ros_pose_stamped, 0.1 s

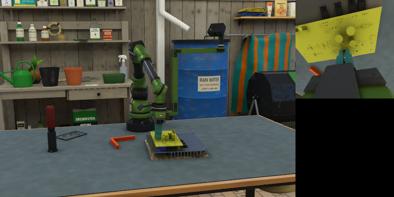R 417 10 75, 0 -5 -100, 100 -9 0, 8. Camera 1863 -316 510, -97 19 -17, 19 98 -1
pose: {position: {x: 0.4173, y: 0.0103, z: 0.0745}, orientation: {x: 0.739, y: 0.673, z: -0.017, w: 0.015}}
gripper: {position: 0.0082}

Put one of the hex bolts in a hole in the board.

pose: {position: {x: 0.4164, y: 0.0091, z: 0.0735}, orientation: {x: 0.739, y: 0.673, z: 0.004, w: -0.004}}
gripper: {position: 0.0001}
